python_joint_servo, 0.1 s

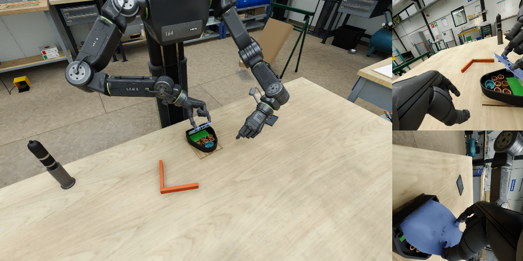R joints 29 51 -60 120 38 -36 -43, 459 -94 106, 67 3 -74, -6 100 -1, 37, tips 13 5 105, 13 72 106, 5 38 52, -8 36 47, -18 35 43. L joints 42 14 -38 60 81 -63 -37, 565 12 82, -25 -38 -89, -56 81 -19, 18, tips 13 -18 104, 12 -61 105, 5 -37 62, -8 -34 56, -18 -33 50. Torso joints 751. Base. Camera 948 -388 617, -63 34 -70, 49 87 -1
right.servo_j([0.511, 0.895, -1.052, 2.096, 0.667, -0.627, -0.750])
right.gripper.move(0.037)
right.move_thumb(0.013, 0.005, 0.105)
right.move_index(0.013, 0.072, 0.106)
right.move_middle(0.005, 0.038, 0.052)
right.move_ring(-0.008, 0.036, 0.047)
right.move_little(-0.018, 0.035, 0.043)
left.servo_j([0.730, 0.240, -0.665, 1.051, 1.421, -1.107, -0.649])
left.gripper.move(0.018)
left.move_thumb(0.013, -0.018, 0.104)
left.move_index(0.012, -0.061, 0.105)
left.move_middle(0.005, -0.037, 0.062)
left.move_ring(-0.008, -0.034, 0.056)
left.move_little(-0.018, -0.033, 0.050)
torso.move(0.751)
base.move(0.000, 0.000, 0.000)

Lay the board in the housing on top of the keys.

right.servo_j([0.651, 0.855, -1.116, 1.975, 0.950, -0.697, -0.836])
right.gripper.move(0.022)
right.move_thumb(0.013, 0.017, 0.105)
right.move_index(0.014, 0.061, 0.105)
right.move_middle(0.005, 0.037, 0.053)
right.move_ring(-0.009, 0.035, 0.047)
left.servo_j([0.730, 0.240, -0.665, 1.052, 1.421, -1.108, -0.649])
left.move_thumb(0.013, -0.018, 0.105)
left.move_middle(0.005, -0.036, 0.062)
